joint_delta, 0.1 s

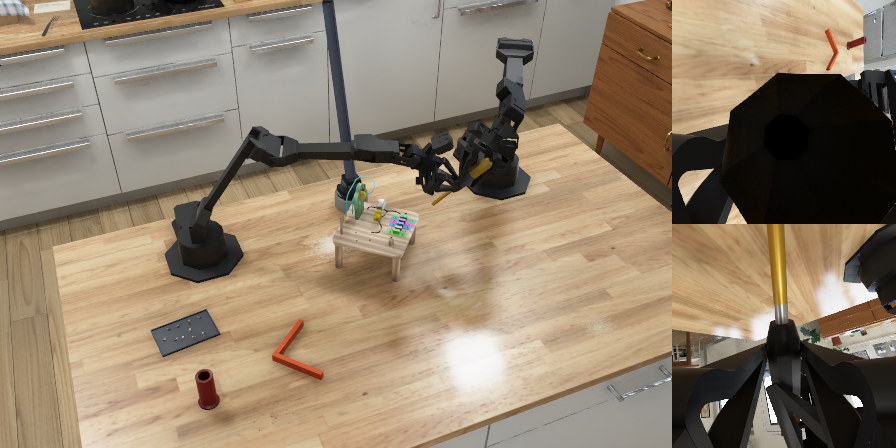R joints 68 33 57 9 32 1, 303 171 232, 24 81 -54, -91 38 18, 28. L joints 33 -16 112 34 57 12, 317 190 246, 14 -64 -75, -21 -76 61, 41. Camera 1589 -671 1310, -73 28 -63, 37 93 -1

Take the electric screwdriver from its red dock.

R500500500500500500495 L500500499501500500482
